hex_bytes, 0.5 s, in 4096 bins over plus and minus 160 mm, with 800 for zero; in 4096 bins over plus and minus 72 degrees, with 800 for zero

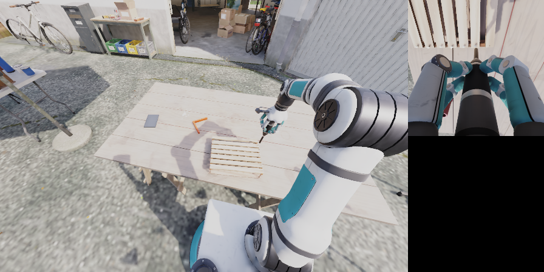R 363 575 516, -4 100 0, 87 3 50, 29, tips 0 -22 145, 22 -7 145, 13 18 145, -13 17 144, -21 -7 145. Base. Head 13 51. Camera 1577, 0 78 63, 100 0 0

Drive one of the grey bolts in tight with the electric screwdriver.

7FC7F4895800800800E9480080080080080080080B7F67F3800800800800800800800800800800800
